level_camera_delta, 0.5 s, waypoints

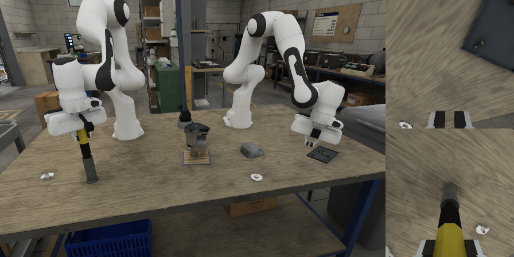R -426 360 756, 0 100 0, -69 0 -72, 30. L 538 472 898, -22 97 -5, 87 17 -46, 10. Camera 1325, 0 40 92, 100 1 0

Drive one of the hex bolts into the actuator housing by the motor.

R500501500500500500470 L627546591508471476500
